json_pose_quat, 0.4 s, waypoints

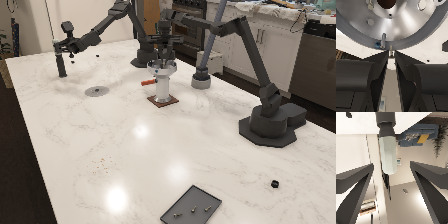R 566 -470 183, 27 -94 -21, 96 28 1, 58. L 272 75 207, 37 47 -80, -79 61 -1, 8. Camera 831 974 565, -47 -73 -49, -84 54 0
{"right": {"position": [0.566, -0.470, 0.183], "rotation": [0.505, 0.471, 0.619, -0.374], "gripper": 0.058}, "left": {"position": [0.272, 0.075, 0.207], "rotation": [0.286, -0.421, 0.850, 0.136], "gripper": 0.008}}

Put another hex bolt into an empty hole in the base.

{"left": {"position": [0.264, 0.054, 0.170], "rotation": [0.294, -0.374, 0.864, 0.165], "gripper": 0.004}}
